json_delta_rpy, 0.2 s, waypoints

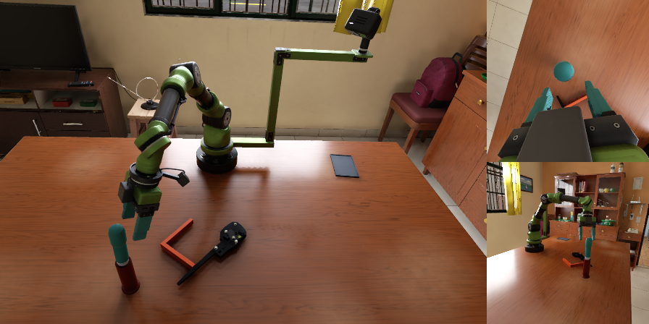R 539 -181 226, 17 -29 -94, -85 -53 0, 66. Camera 1037 26 797, -79 7 -61, 4 100 5

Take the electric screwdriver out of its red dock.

{"arm": {"position": {"x": 10.4, "y": -18.3, "z": -7.0}, "rotation": {"roll": -0.4, "pitch": -0.3, "yaw": 0.0}, "grip": 0.65}}
